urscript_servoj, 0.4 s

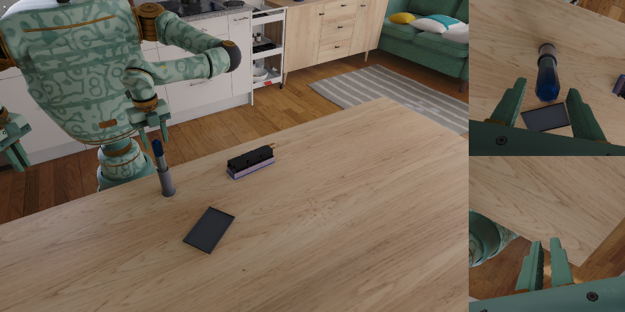R joints 137 44 -136 123 129 -74 -141, 398 -223 1043, 0 0 -100, 70 -71 0, 10. L joints 80 35 -80 120 119 -119 -52, 385 115 982, 0 -1 -100, -7 100 -1, 50. Torso joints 353. Base. Camera 1174 18 1517, -71 32 -63, 45 89 -5
servoj([2.3909, 0.7623, -2.3788, 2.1387, 2.2475, -1.2997, -2.4654]) # right
rq_move(232) # right
servoj([1.4014, 0.6088, -1.4038, 2.0878, 2.0784, -2.0737, -0.9159]) # left
rq_move(140) # left
set_torso([0.353])
set_base([0.000, 0.000, 0.0000])

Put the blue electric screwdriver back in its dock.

servoj([1.4919, 0.6077, -1.4027, 2.0903, 2.1849, -2.0933, -0.8892]) # left
